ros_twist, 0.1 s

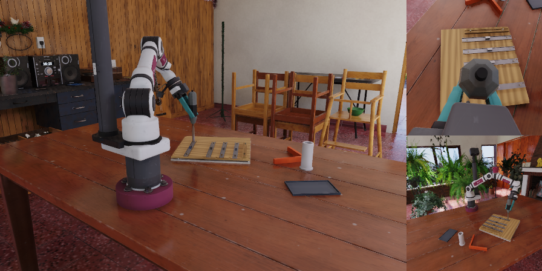R 465 199 149, 19 -53 -83, -94 -34 0, 34. Camera -596 -710 457, 75 60 -28, 63 -78 -1

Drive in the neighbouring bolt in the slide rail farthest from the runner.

twist: {linear: {x: -0.002, y: 0.006, z: -0.009}, angular: {x: 0.00, y: 0.00, z: 0.00}}
gripper: {position: 0.020}
